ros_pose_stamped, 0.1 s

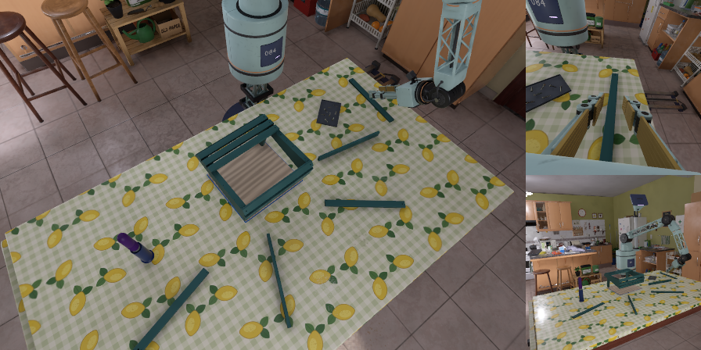R 556 305 73, -76 8 -65, 10 99 0, 48. Base. Camera 1077 -705 1050, -41 28 -87, 57 82 0
pose: {position: {x: 0.5563, y: 0.3049, z: 0.0734}, orientation: {x: -0.047, y: -0.906, z: -0.021, w: 0.420}}
gripper: {position: 0.0476}
base: {forward: 0.0000, left: 0.0000, turn_left: 0.000}

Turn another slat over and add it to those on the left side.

pose: {position: {x: 0.5550, y: 0.3044, z: 0.0574}, orientation: {x: -0.047, y: -0.906, z: -0.021, w: 0.420}}
